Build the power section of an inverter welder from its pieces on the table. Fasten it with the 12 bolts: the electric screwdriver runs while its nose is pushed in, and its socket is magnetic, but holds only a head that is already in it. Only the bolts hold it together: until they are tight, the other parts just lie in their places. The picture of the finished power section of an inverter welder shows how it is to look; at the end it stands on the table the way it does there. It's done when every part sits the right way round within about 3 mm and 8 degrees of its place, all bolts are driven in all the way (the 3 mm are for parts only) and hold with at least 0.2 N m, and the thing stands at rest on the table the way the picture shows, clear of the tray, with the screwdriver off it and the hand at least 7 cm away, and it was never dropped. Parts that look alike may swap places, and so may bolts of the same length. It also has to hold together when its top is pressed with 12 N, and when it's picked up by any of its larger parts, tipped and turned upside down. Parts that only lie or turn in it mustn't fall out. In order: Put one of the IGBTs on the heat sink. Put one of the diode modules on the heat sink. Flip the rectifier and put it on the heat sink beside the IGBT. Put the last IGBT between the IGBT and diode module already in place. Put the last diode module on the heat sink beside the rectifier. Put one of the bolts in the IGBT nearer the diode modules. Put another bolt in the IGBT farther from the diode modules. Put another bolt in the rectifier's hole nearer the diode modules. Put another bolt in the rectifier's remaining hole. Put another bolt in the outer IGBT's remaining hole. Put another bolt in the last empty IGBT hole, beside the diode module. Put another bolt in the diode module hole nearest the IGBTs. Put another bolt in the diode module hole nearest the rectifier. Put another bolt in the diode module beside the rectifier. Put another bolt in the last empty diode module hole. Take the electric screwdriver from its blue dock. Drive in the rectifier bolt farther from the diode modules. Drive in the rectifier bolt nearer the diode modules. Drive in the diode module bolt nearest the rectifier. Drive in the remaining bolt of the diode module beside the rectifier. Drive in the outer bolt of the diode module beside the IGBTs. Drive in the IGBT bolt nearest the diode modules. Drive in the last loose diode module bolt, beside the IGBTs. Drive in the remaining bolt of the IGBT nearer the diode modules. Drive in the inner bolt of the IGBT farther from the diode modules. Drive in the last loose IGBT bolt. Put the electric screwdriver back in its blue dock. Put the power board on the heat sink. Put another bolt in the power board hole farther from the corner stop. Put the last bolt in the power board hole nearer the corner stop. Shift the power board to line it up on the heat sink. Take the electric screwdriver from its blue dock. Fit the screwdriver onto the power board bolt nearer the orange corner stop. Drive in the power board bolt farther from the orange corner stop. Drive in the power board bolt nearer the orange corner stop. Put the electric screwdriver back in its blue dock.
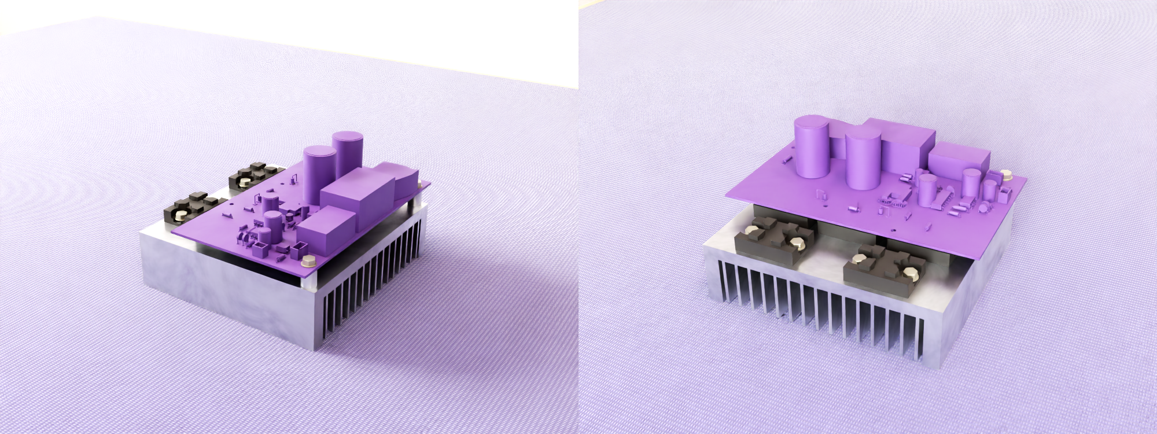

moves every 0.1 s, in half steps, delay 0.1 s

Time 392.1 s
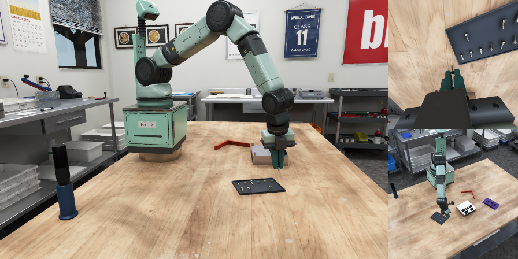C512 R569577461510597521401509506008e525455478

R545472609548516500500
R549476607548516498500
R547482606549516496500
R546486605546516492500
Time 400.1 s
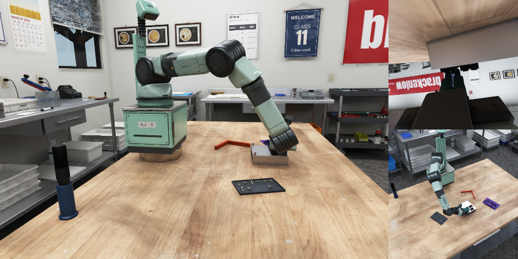C512 R589575507530536588405500532008e524487462

hold
R500498500
R500494500
R498486499
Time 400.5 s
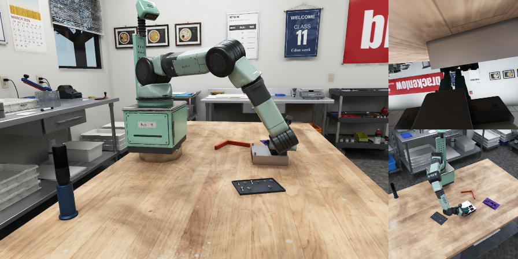C512 R589574507530536588405500532012e524487462

R498478499
R492474491497500501500
R484474479491498504500
R468480459483494506500
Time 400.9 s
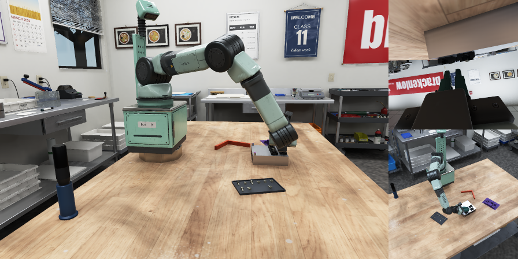C512 R588570506530538588405500533012e523483462

R453488441473492510500
R442500425466490510500
R436506415459488511500
R432512410456486512500
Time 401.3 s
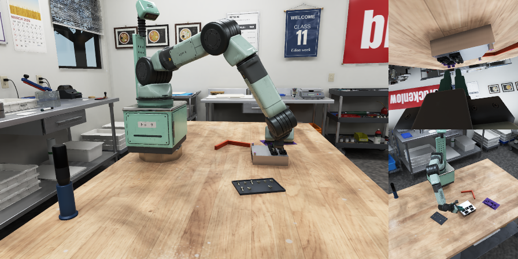C512 R578568493523556580404500527012e520471462

R429514408456486512500
R427516407457486510500
R426516404456488509500
R428516405454488508500
